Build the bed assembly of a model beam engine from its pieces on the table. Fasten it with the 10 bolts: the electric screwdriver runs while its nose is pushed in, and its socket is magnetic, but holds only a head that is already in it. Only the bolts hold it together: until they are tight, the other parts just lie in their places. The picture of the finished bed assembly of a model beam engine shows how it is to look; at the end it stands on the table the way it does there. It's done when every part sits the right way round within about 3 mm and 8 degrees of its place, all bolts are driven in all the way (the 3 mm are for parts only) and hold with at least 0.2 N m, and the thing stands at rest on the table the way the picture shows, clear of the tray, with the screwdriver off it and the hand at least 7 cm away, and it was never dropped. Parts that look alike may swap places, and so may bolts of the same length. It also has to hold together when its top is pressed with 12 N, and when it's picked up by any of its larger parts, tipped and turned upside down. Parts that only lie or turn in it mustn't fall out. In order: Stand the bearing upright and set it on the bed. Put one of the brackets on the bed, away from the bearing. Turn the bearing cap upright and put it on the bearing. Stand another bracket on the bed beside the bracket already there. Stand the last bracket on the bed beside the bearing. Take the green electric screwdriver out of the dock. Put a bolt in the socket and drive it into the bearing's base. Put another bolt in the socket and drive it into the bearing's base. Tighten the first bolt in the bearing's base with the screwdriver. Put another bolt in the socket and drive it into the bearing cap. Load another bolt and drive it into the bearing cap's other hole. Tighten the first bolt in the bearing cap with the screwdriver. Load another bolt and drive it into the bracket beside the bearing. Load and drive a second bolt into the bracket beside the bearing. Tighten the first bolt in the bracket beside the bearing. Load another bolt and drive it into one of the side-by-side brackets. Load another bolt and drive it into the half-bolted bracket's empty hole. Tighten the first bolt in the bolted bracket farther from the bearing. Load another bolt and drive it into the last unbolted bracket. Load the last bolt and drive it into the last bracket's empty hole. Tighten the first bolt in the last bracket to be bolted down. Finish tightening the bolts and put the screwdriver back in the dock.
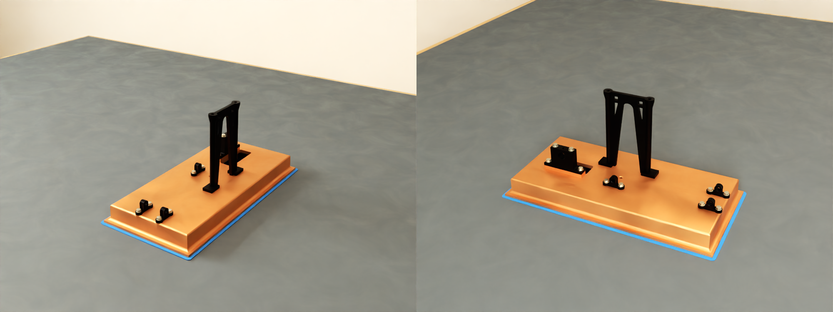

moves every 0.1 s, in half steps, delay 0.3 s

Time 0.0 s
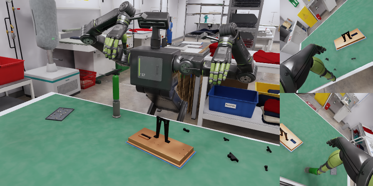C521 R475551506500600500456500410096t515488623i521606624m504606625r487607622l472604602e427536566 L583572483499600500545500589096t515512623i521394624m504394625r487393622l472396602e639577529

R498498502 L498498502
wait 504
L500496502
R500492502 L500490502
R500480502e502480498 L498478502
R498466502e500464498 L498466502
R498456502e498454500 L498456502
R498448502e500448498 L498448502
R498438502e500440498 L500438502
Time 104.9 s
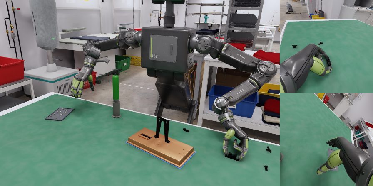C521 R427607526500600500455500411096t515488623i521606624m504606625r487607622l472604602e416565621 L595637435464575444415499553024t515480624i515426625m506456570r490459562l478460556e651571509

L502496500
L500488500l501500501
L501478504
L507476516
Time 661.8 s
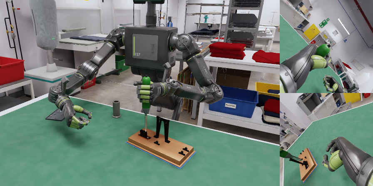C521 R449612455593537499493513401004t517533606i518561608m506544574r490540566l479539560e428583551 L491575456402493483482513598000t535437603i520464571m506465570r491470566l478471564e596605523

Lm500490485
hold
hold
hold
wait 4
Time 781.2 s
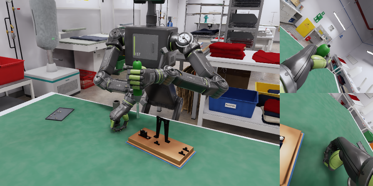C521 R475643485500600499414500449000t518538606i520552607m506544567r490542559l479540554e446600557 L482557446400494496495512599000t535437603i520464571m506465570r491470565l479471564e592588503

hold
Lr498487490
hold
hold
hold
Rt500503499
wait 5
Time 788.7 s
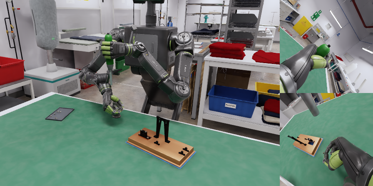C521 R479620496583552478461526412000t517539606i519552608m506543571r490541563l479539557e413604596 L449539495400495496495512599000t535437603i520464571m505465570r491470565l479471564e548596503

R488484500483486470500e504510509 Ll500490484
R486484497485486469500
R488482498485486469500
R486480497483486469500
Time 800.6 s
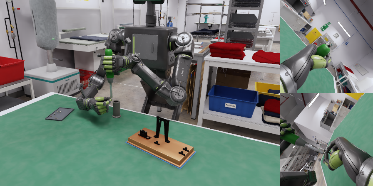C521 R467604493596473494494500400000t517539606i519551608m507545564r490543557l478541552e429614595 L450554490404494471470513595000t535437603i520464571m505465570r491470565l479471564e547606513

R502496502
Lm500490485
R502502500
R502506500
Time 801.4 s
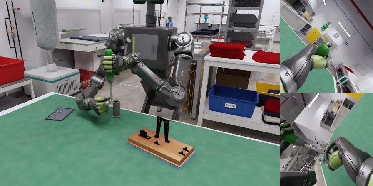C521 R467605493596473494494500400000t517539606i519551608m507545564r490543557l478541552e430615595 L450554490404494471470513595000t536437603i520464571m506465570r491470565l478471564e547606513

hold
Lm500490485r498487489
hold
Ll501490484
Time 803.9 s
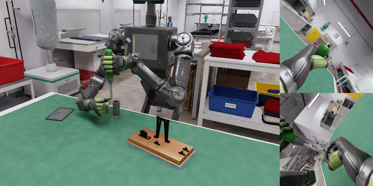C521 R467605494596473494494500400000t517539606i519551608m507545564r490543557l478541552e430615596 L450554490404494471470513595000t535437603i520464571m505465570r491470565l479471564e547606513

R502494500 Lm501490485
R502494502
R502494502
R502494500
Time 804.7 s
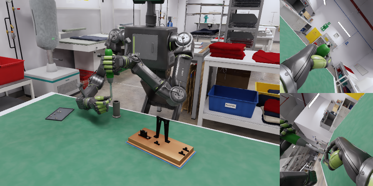C521 R467603494596473494494500400000t517539606i519551608m507545564r490543557l478541552e429614596 L450554490405494471470513595000t535437603i520464571m506465570r491470565l479471564e546606513

R502498498500466500500
R502498500500476500500
hold
R504502503 Lm500490485
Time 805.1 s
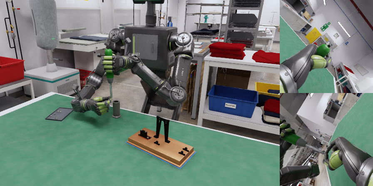C521 R467603494595472517518500402000t517539607i519551608m507545564r490543557l478541552e427610584 L450554490405494471470513595000t535437603i520464571m506465570r491470565l478471564e547606513

R504506503
R502510502
R502510502
hold
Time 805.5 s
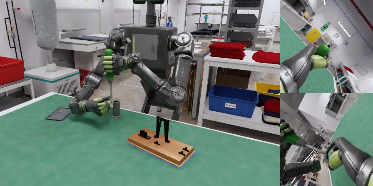C521 R467604494594472521522500402000t518539607i519551608m507545564r490543557l478541552e427609582 L450554490405494471470513595000t535437603i520464571m506465570r491470565l478471564e547606513

Lr498486490
hold
hold
Ri501495496 Li502493485
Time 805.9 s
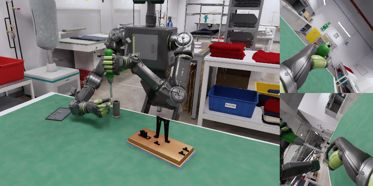C521 R467606494594473521522501402000t517539607i519551608m507545564r490543557l478541552e428609582 L450554490405494471470513595000t535437603i520464571m506465570r491470565l478471564e547606513

Ll501490484
hold
Lm499490485
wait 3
Li501493485
Lm500490485
Lr499487489l500490484
hold
hold
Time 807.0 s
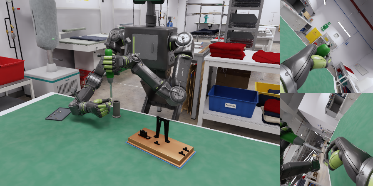C521 R468606494594473521522500402000t517539607i519551608m507545564r490543557l478541552e428609582 L450554490405494471470513595000t536437603i520464571m505465570r491470565l479471564e546606513

hold
hold
hold
Lm500490485
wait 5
Rt500504498
Li501493484
hold
Ri501496497
Lr498486490l499490484
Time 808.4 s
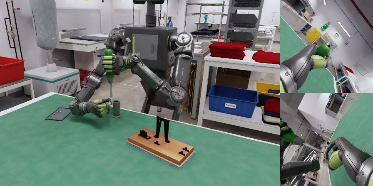C521 R468606494594472521522500402000t517539607i519551607m507545564r490543557l478541552e428609582 L450554490405494471470513595000t536437603i520464571m505465570r491470565l479471564e546606513

Rt502504498 Lm501490485
hold
Ll500490484
hold
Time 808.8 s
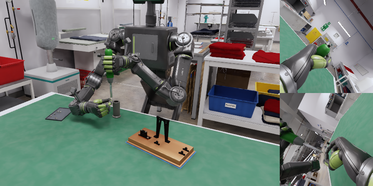C521 R468606494594472521522500402000t516539607i519551607m507545564r490543557l478541552e428609582 L450554490405494471470513595000t535437603i520464571m505465570r491470565l479471564e546606513

Lm500490485
Li501492485
hold
Lr498487489
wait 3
Ri501496498
Lm500490485
hold
hold
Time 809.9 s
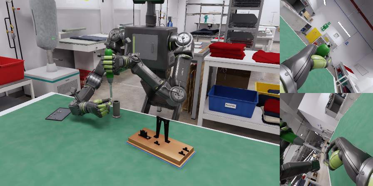C521 R468606494594473521522500402000t516539607i520551607m507545564r490543557l478541552e428609582 L450554490405494471470513595000t535437603i520464571m506465570r491470565l478471564e546606513

Ll501490484
hold
hold
Lr499486490
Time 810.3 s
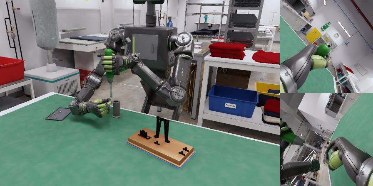C521 R468606494594472521522500402000t517539607i520551608m507545564r490543557l478541552e428609582 L450554490405494471470512595000t535437603i520464571m506465570r491470565l479471564e546606513

hold
Li502492485
hold
Rt502505497 Ll500490484
Lm499490485
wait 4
Lm500490485r498487489
Rt503505498
Li501492485
hold
Rt503505497
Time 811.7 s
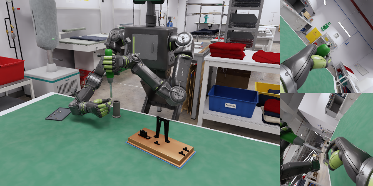C521 R468606494594472521522500402000t517539607i520551608m507545564r490543557l478541552e428609582 L450554490405494471470512595000t536437603i520464571m505465570r491470565l479471564e546606513

hold
Ri500496497
hold
Rt501505497
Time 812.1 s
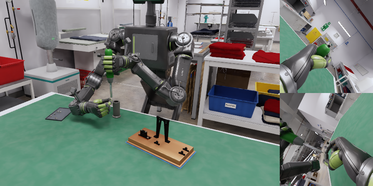C521 R468606494594472521522500402000t517539607i520551608m507545564r490543557l478541552e428609582 L450554490405494471470512595000t535437603i520464571m505465570r491470565l479471564e546606513

Lm500490485
Ll499490484
R502500502t501503498i501497498
Rt500501499i500499499
Rt500499500i500501500 Ll500490484
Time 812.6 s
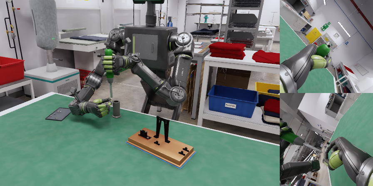C521 R467606494594472521522500402000t518539607i519551608m507545564r490543557l478541552e428609582 L450554490405494471470513595000t535437603i520464571m505465570r491470565l479471564e546606513

Rt500496500i499503500
Rt500494500i499505500
Ri499509500m500501503r500500503l500499502
Rt499497500m500500504r500500504l501498506
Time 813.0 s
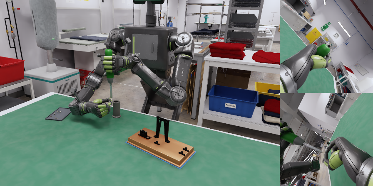C521 R467606494594472521522500402000t519539606i519552608m507545564r490543557l478541552e428609582 L450554490405494471470513595000t535437603i520464571m505465570r491470565l478471564e547606513

Rr500499503 Lm501490485
R500498500m500500506r500497504l500499503 Lr498486490
R489506496500500502500m500500505r500497504l500500502
R478516488499500506500m500499505r500499504l500500502
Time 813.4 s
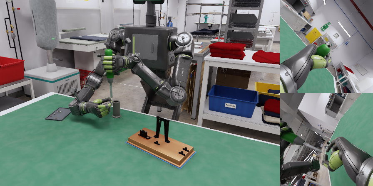C521 R467606494594473521522500402004t518533606i518561608m507545567r490543560l479539555e428609582 L450554490404494471470513595000t535437603i520464571m505465570r491470565l478471564e547606513

R479520472501504516500m500499503r500500502e486474467 Lm500490485
R488518457503506527500r500500502 L504498499e503494492
R497514451502508531500 L516504491l501490484
R505512450502508533500r500500501l500500501 L532510479500502498500r499486490
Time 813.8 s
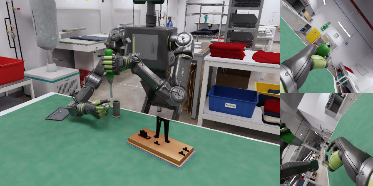C521 R464609492595476521522501402005t518533606i518562608m507544573r490540564l478539558e426606577 L450554490404494471470513595000t535437603i520464571m506465570r491470565l478471564e547606513

R507510450504508533500 L552516463500504500500e572496483
R509510453504510533500 L566520451500504500500
R509512451504510533500 L571526446500506498500
R507510450504508531500 L571528448500506498500r498487489e605480493
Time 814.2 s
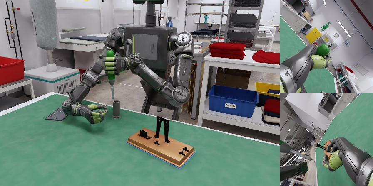C521 R463613481599498515515508401004t518533606i518562608m507543574r490540566l478539559e424600570 L454556486404494472471513595000t535437603i520464571m506465570r491470566l479471564e556605510

R506508456502508531500 L571528446500504498500l500490484
R505506464501508527500 L569526444500504498500
R503504472500506520500 L569524444500504498500m500490485e576496528
R501502482501504514500 L571524444500504498500e561510546
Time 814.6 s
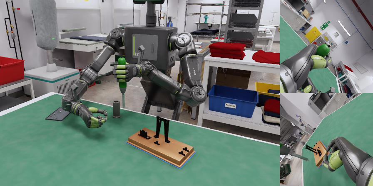C521 R465617469597521509506514401004t518533606i518562608m507543574r490540566l478539560e424594563 L469563474403494476475513596000t535437603i520464571m506465570r491470565l479471564e579602509

R501500492 L571526446500504498500e555504543
R500498500500502502500 L569524447498504500500e549496533
L569526445500504500500e544492526
L567528447500504498500e537492521
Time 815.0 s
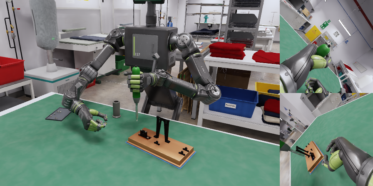C521 R465619463594535506500516401004t518533606i518562608m507543574r490540566l478539560e425591559 L485569461402494479478512597000t535437603i520464571m506465570r491470565l479471564e594603518

L560530452500504498500
L550530458500504498500
L529530477
L507526495
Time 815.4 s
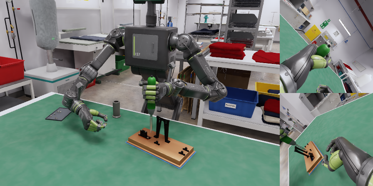C521 R465619463594535505500516401004t518533606i518562608m507543574r490540566l478539560e424591560 L498575450402494482481512597000t535437603i520464571m506465570r491470565l479471564e601602522

L497514504m499490485
hold
hold
Lm500490485
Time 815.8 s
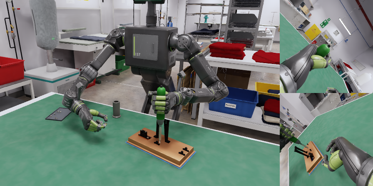C521 R465619463593535505500516401004t518533606i518562608m507543574r490540566l478539560e424591560 L505583444402494484483512598000t535437603i520464571m506465570r491470565l479471564e602603526

Lr499486490
hold
Ll499490484
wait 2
Ll500490484
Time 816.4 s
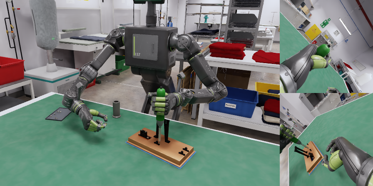C521 R465619463594535505500516401004t518533606i518562608m507543574r490540566l478539560e424591560 L505583444402494483483512598000t535437603i520464571m505465570r491470565l478471564e602603526

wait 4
Lm500490485
hold
Lr498487490
hold
hold
Li502492486
hold
hold
hold
L497498504
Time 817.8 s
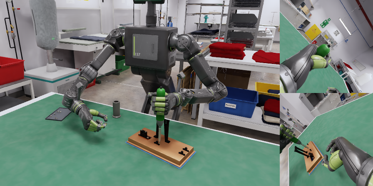C521 R465619463594535505500516401004t518533606i518562608m507543574r490540566l478539560e424591560 L505583444402494483483512598000t535437603i520464571m505465570r491470565l478471564e602603526

L495498505r498487489
hold
L497496506l501490484
L497498504
L497502504i501492485
hold
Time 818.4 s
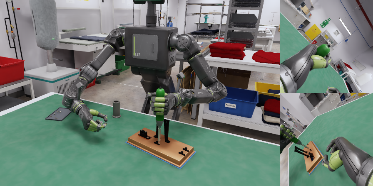C521 R465619463594535505500516401004t518533606i518562608m507543574r490540566l478539560e424591560 L504583444402494483483512598000t536437603i520464571m505465570r491470565l478471564e602604526

L500498502r499486490l500490484
hold
hold
hold
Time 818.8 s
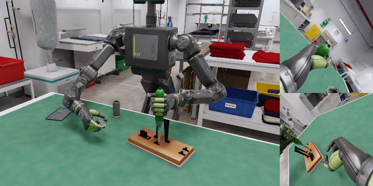C521 R465619463594535505500516401004t518533606i518562608m507543574r490540566l478539560e424591560 L504584444402494483483512598000t535437603i520464571m505465570r491470565l479471564e601604526

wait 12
Lr498487489
Ll499490484
L497498504
L495498505m501490486
L497500506i502492485
L499500504l500490484
L499502504
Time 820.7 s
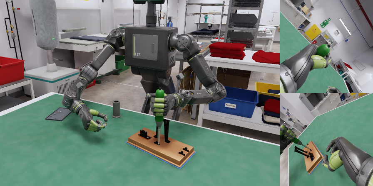C521 R465619463594535505500516401004t518533606i518562608m507543574r490540566l478539560e424591560 L504584444402494483483512598000t535437603i520464571m505465570r491470565l478471564e601604526

hold
L498500502m500490486
hold
L500500502
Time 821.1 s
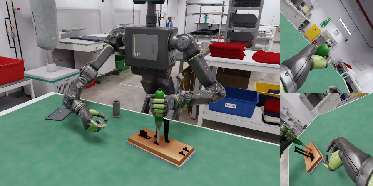C521 R465619463594535505500516401004t518533606i518562608m507543574r490540566l478539560e424591560 L504585444402494483483512598000t536437603i520464571m506465570r491470565l478471564e600605527

L500500502
L499500504i501492485r499486490
Lm500490486
hold
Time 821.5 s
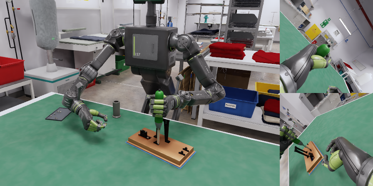C521 R465619463594535505500516401004t518533606i518562608m507543574r490540566l478539560e424591560 L504585444402494483483512598000t536437603i520464571m506465570r491470565l478471564e600605527

L500500502
L500500502500500500500m499490486l500490484
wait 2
L500498502r498487490
L502496502l501490484
L501494504
hold
L499496504l500490484
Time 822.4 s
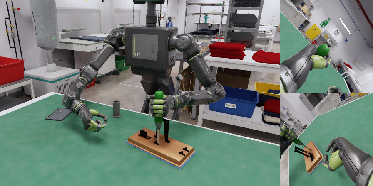C521 R465619463594535505500516401004t518533606i518562608m507543574r490540566l478539560e424591560 L503586444402494483483512598000t535437603i520464571m505465570r491470565l479471564e600605527

L499500504
Lm500490485
L500502502
hold
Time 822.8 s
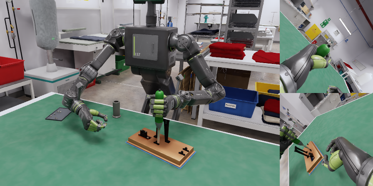C521 R465619463594535505500516401004t518533606i518562608m507543574r490540566l478539560e424591560 L504585444402494483483513598000t535437603i520464571m505465570r491470565l479471564e600605527

L500500502
Lr498487489
hold
hold
Lm500490486
L500496502
L498494502
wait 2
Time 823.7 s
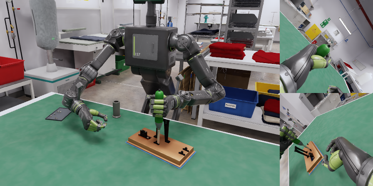C521 R465619463594535505500516401004t518533606i518562608m507543574r490540566l478539560e424591560 L504586444402494484483513598000t535437603i520464571m505465570r491470565l479471564e600605527

L499498504r499486490
hold
L500500502
hold
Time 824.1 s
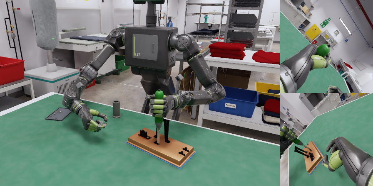C521 R465619463594535505500516401004t518533606i518562608m507543574r490540566l478539560e424591560 L503586444402494483483512598000t535437603i520464571m505465570r491470565l479471564e600605527

hold
hold
Ll499490484
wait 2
L500496502
L500494502
hold
Lr498487489l500490484
L499496504
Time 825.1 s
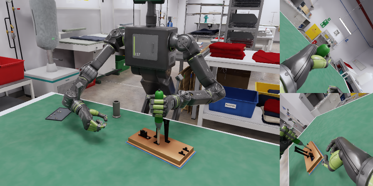C521 R465619463594535505500516401004t518533606i518562608m507543574r490540566l478539560e424591560 L504586444402494483483512598000t535437603i520464571m505465570r491470565l478471564e600605527

L499500504
hold
hold
hold
hold
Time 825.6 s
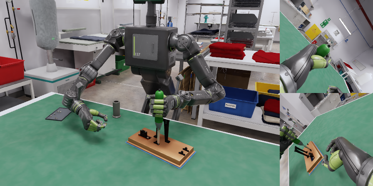C521 R465619463594535505500516401004t518533606i518562608m507543574r490540566l478539560e424591560 L504586444402494484483513598000t535437603i520464571m505465570r491470565l478471564e600605527

L500500502
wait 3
L500496502l501490484
L500494502
hold
Lr499486490
L499498504l500490484
L499500504
hold
L500502502
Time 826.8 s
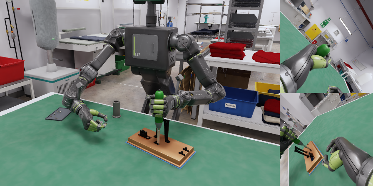C521 R465619463594535505500516401004t518533606i518562608m507543574r490540566l478539560e424591560 L504586444402494483483512598000t535437603i520464571m505465570r491470565l479471564e600605527

Lr498487490
L500500502
hold
hold
hold
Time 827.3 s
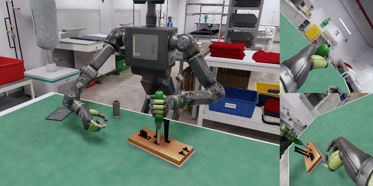C521 R465619463594535505500516401004t518533606i518562608m507543574r490540566l478539560e424591560 L503586444402494484483513598000t535437603i520464571m505465570r491470565l479471564e600605527

L500498502
L500494502
L500494502
hold
L500496502i502493485r498487489
L500500502
Ll499490484
